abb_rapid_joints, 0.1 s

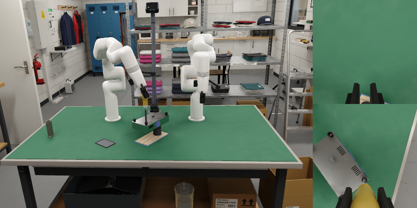R joints 17 12 11 86 20 78 -84, 515 -4 346, -11 36 -93, 95 31 1, 35. L joints -1 -26 -1 135 -1 71 78, 402 344 270, 0 0 -100, 98 -18 0, 14. Camera 2058 201 797, -94 -8 -32, -8 100 -3
T_ROB_R: MoveAbsJ [17.2,12.1,11.2,86.3,19.5,78.2,-83.6], vmax, fine, tool0;
T_ROB_R: g_MoveTo 34.7;
T_ROB_L: MoveAbsJ [-1.4,-26.2,-0.7,135.1,-0.6,71.2,77.8], vmax, fine, tool0;
T_ROB_L: g_MoveTo 14.3;

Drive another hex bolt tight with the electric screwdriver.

T_ROB_R: MoveAbsJ [17.2,12.0,11.2,87.3,19.6,77.3,-83.9], vmax, fine, tool0;
T_ROB_R: g_MoveTo 0.0;
